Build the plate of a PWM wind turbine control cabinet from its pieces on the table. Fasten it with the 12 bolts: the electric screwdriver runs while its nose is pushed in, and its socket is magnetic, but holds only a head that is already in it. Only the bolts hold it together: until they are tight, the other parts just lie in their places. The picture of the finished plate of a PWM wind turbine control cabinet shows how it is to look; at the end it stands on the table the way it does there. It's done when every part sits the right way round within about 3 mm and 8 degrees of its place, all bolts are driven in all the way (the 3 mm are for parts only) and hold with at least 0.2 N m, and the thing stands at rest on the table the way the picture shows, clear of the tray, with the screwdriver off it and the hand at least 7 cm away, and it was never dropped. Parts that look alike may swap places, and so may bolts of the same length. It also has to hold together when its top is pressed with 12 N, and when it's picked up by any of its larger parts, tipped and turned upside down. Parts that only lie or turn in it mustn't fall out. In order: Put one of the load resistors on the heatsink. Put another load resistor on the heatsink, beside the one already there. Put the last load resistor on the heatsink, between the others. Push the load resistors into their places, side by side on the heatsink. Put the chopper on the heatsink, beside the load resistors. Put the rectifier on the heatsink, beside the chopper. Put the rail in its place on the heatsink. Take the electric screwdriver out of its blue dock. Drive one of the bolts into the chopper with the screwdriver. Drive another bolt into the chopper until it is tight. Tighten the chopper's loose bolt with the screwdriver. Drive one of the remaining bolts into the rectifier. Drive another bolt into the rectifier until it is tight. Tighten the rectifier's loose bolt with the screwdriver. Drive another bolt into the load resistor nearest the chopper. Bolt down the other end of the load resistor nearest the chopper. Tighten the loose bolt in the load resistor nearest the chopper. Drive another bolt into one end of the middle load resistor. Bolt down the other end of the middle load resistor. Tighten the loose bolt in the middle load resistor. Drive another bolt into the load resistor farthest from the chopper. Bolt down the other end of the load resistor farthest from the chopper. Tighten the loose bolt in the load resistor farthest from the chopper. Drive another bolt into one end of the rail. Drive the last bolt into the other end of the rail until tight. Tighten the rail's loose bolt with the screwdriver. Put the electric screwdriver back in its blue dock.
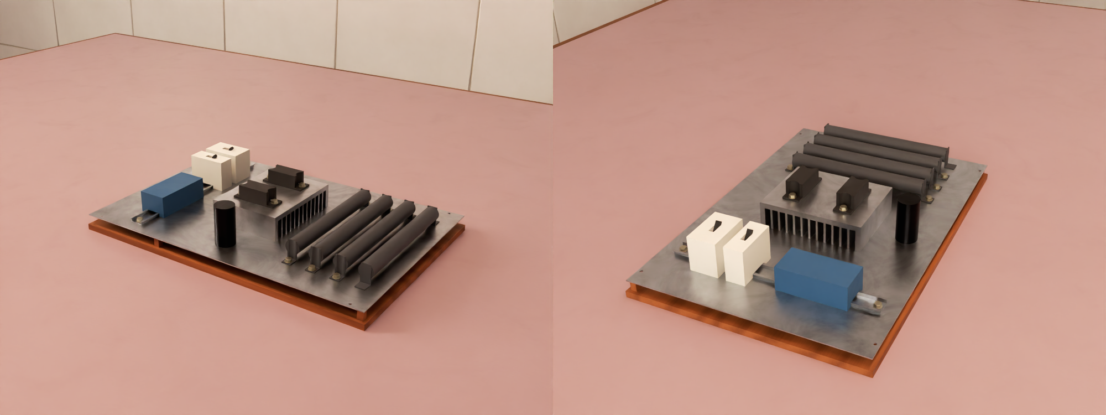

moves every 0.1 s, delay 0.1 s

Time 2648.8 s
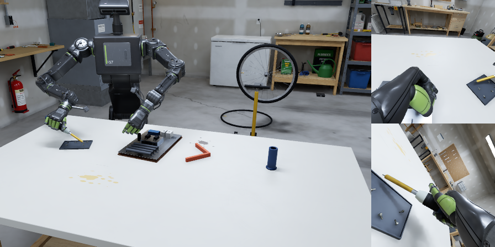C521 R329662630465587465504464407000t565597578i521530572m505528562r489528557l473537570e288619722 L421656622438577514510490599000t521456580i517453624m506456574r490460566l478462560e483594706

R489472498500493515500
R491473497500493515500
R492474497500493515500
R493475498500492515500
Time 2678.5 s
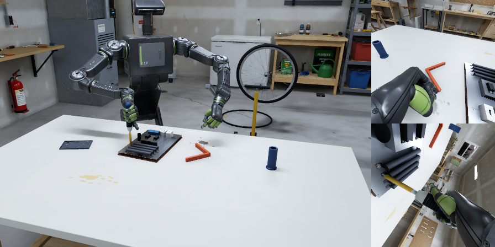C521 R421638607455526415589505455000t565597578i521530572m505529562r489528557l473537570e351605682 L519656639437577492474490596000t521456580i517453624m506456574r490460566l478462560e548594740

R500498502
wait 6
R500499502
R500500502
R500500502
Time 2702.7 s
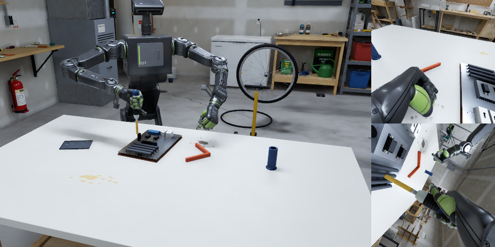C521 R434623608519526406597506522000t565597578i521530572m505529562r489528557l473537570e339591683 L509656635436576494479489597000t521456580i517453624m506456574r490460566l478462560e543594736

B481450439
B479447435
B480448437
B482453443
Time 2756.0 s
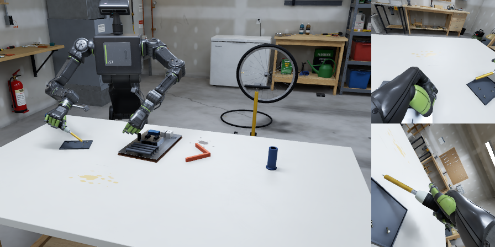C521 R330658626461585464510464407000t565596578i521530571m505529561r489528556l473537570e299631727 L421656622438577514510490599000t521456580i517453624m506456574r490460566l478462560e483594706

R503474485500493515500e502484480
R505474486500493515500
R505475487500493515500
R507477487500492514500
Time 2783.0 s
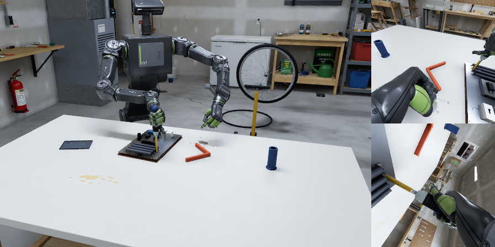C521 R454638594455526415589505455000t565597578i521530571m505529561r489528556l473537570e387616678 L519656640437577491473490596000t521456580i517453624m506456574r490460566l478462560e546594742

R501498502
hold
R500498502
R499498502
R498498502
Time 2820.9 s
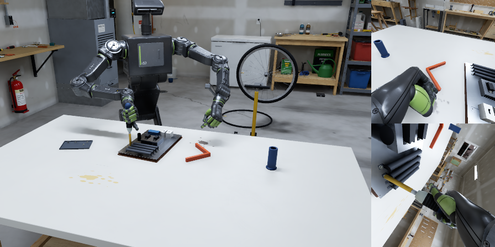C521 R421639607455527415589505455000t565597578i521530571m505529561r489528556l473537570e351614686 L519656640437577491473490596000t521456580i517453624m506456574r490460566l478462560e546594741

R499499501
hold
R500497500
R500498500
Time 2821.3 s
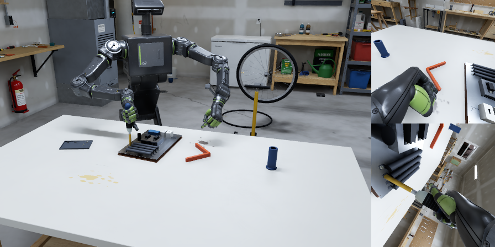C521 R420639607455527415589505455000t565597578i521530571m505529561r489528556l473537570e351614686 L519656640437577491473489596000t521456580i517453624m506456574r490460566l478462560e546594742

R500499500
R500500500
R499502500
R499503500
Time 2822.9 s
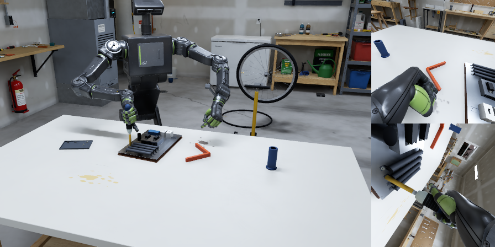C521 R421640607455528415589505455000t565596578i521530571m505529561r489528556l473537570e352615686 L519656640437577491473490596000t521456580i517453624m506456574r490460566l478462560e546594741

hold
hold
hold
hold
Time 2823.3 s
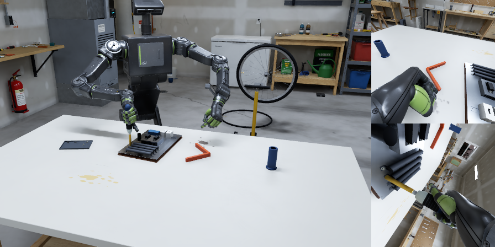C521 R421641607455528415589505455000t565596578i521530571m505529561r489528556l473537570e352615686 L519656640437577491473490596000t521456580i517453624m506456574r490460566l478462560e546594741

hold
hold
hold
R499503501
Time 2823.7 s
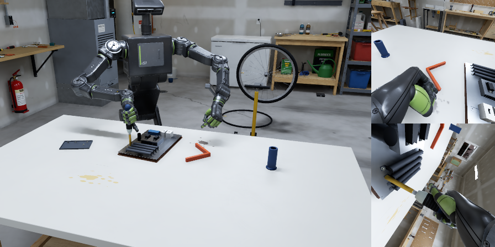C521 R421641607455527415589505455000t565596578i521530571m505529561r489528556l473537570e352615686 L519656640437577491473490596000t521456580i517453624m506456574r490460566l478462560e546594741

hold
hold
hold
hold
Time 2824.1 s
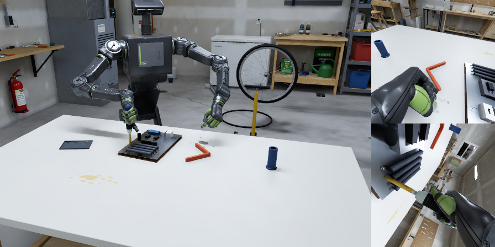C521 R421641607456527415589505455000t565596578i521530571m505529562r489528556l473538570e352615686 L519656640437577491473490596000t521456580i517453624m506456574r490460566l478462560e546594741

hold
hold
hold
hold
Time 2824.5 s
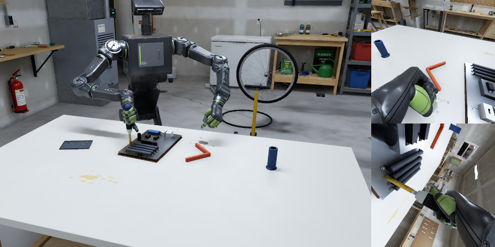C521 R421641607455528415589505455000t565596578i521530571m505529561r489528556l473537570e352615686 L519656640437577491473490596000t521456580i517453624m506456574r490460566l478462560e546594741

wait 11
R499501501
R499497502
R500494502
R500495503
R501493503
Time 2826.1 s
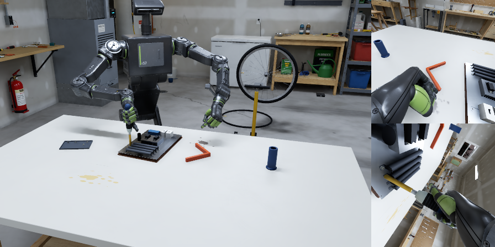C521 R421640607455527415589505455000t565596578i521530571m505529561r489528556l473537570e351615686 L519656640437577491473489596000t521456580i517453624m506456574r490460566l478462560e546594741

R501492503
R500493502
R500494501
R501491500
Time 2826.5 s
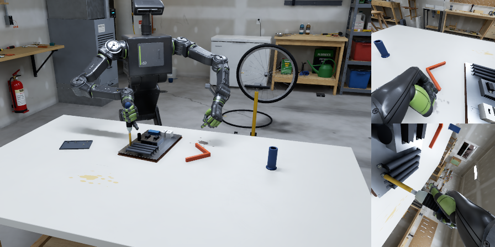C521 R421638607455526415589505455000t565596578i521530571m505529561r489528556l473537570e351614686 L519656640437577491473490596000t521456580i517453624m506456574r490460566l478462560e547594742

R501487501
R500487502
hold
hold
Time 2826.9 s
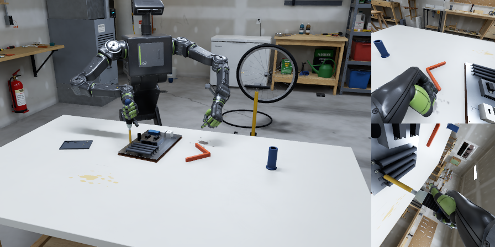C521 R421634607455526415589505455000t565596578i521530571m505529561r489528556l473537570e351613685 L519656640437577491473490596000t521456580i517453624m506456574r490460566l478462560e546594742

hold
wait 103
R500496502500501499500
R501489503500504499500
R503484506500508500500
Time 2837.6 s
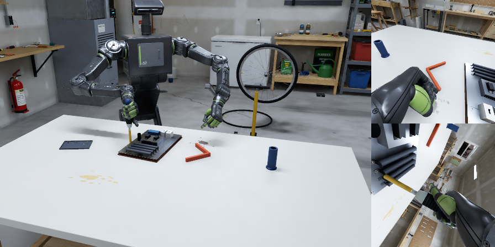C521 R421633607455526415589505454000t565596578i521530571m505529561r489528556l473537570e351613685 L519656640437577491473490596000t521456580i517453624m506456574r490460566l478462560e546594742

R504484509500512500500e520502491
R505488512501515500500
R506490514500517500500
R507492514500518500500
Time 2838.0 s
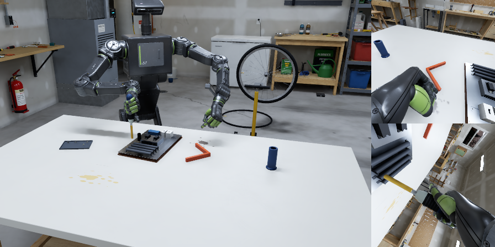C521 R422628611441526423580505440000t565596578i521530571m505529561r489528556l473537570e359614682 L519656640437577491473490596000t521456580i517453624m506456574r490460566l478462560e546594742

R507493514500518500500
R506494515500518500500
R506494515501518500500
R507494514501518500500
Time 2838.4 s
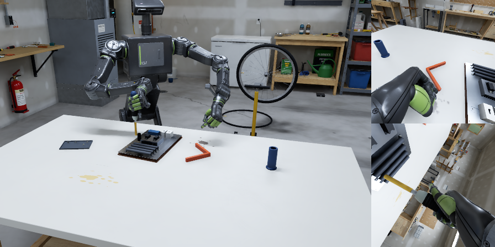C521 R424626618423526441562505422000t565596578i521530571m505529561r489528556l473537570e373618680 L519656640437577491473489596000t521456580i517453624m506456574r490460566l478462560e546594742

R507494513500517500500
R506495512500515500500
R505495510500511499500e525504503
R504496508500508499500e520508507
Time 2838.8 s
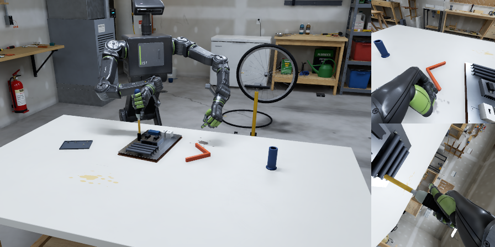C521 R426624624411526462541505409000t565596578i521530571m505529561r489528556l473537570e387619680 L519656640437577491473490596000t521456580i517453624m506456574r490460566l478462560e546594742

hold
hold
R499499501500500500500
hold
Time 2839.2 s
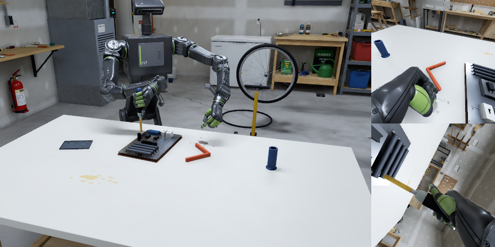C521 R427623626409526469534505406000t565596578i521530571m505529561r489528556l473537570e392621681 L519656640437577491473490596000t521456580i517453624m506456574r490460566l478462560e546594742

hold
hold
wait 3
B499498497
B496489486
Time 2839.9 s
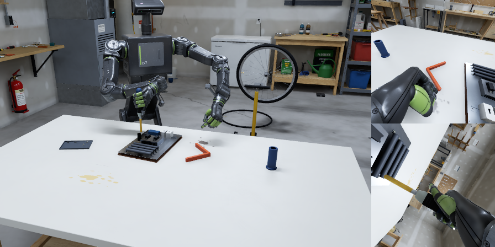C521 R427623626409526469534505406000t565596578i521530571m505529561r489528556l473537570e392621681 L519656640437577491473490596000t521456580i517453624m506456574r490460566l478462560e546594742

B492477469
B487465453
B483456442
B481451436
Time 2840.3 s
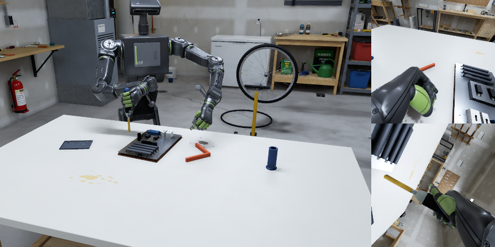C521 R407623627406525476526505404000t565596578i521530571m505529561r489528556l473537570e374621685 L499656633436577496482489598000t521456580i517453624m506456574r490460566l478462560e534594731

B480450433
B480452436
B483459444
B487468456
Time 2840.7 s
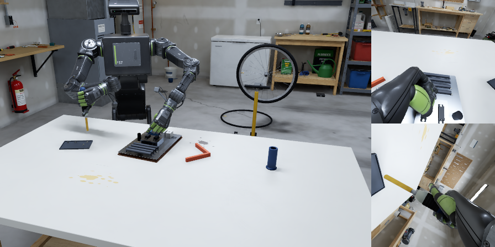C521 R353623635404526495506505400000t565596578i521530571m505529561r489528556l473537570e335621698 L445656623437577509501489599000t521456580i517453624m506456574r490460566l478462560e500594713

B492479471
B497491488
hold
hold
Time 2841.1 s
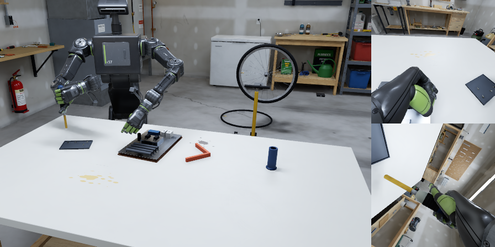C521 R329623643404526504497505400000t565596578i521530571m505529561r489528556l473537570e318621707 L419655622439578515510490599000t521456580i517453624m506456574r490460566l478462560e483594706

hold
hold
hold
hold
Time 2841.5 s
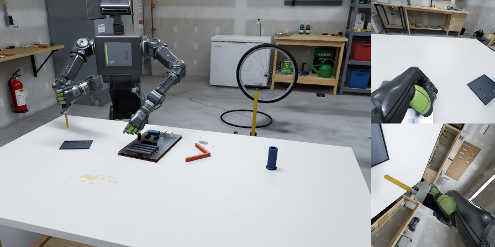C521 R331623642403526504497505400000t565596578i521530571m505529561r489528556l473537570e318621706 L421656622438577515510489599000t521456580i517453624m506456574r490460566l478462560e483594706

hold
hold
hold
hold
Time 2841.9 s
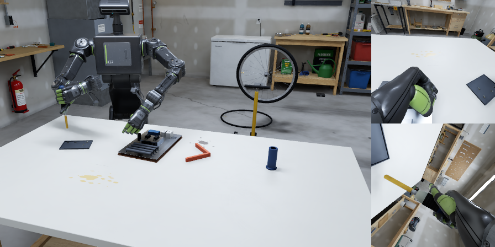C521 R330623642403526504497505400000t565596578i521530571m505529561r489528556l473537570e318621706 L421656622438577514510490599000t521456580i517453624m506456574r490460566l478462560e483594706

hold
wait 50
R499499501
R499506500e504506504
R498515498e508513508
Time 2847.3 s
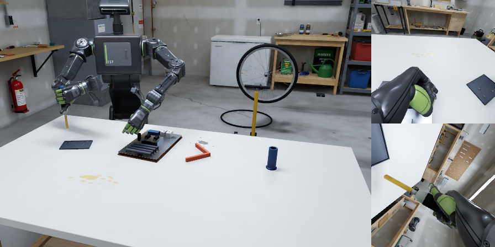C521 R330623642403526504497505400000t565596578i521530571m505529561r489528556l473537570e318621706 L421656622438577514510490599000t521456580i517453624m506456574r490460566l478462560e483594706

R498521497e511518512
R498524497e513520514
R498522498e513518513
R498518499499500499500
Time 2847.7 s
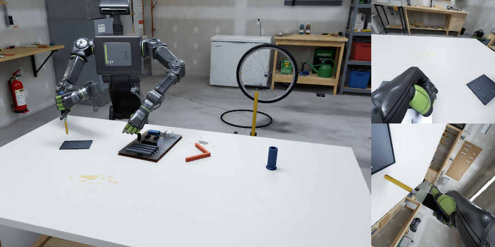C521 R330632641404526504497505400000t565596578i521530571m505529561r489528556l473537570e322628711 L421656622438577514510490599000t521456580i517453624m506456574r490460566l478462560e483594706

R499510500
hold
hold
hold
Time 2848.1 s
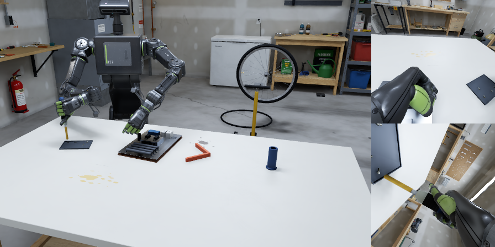C521 R329638640404526504497505400000t565596578i521530571m505529561r489528556l473537570e324631714 L421656622438577514510490599000t521456580i517453624m506456574r490460566l478462560e483594706

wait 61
R500502501
R500506501
R500507501501500499500
R500506501
